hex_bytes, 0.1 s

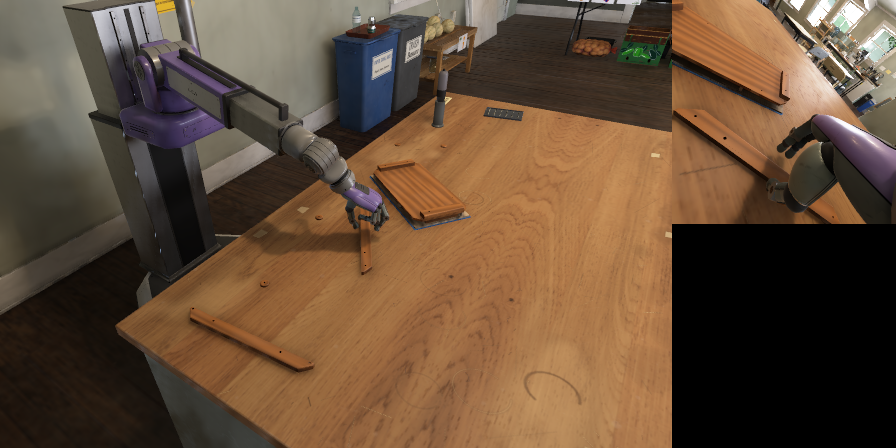R 65 659 931, -1 100 0, 100 1 -4, 38, tips 15 21 122, 23 74 123, 6 74 123, -9 32 78, -18 32 70. Base. Camera 698, -1 58 82, 100 2 0

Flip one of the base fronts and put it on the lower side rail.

8067FF84C8028007F299B800800800800800800800800800800800800800800800800800800
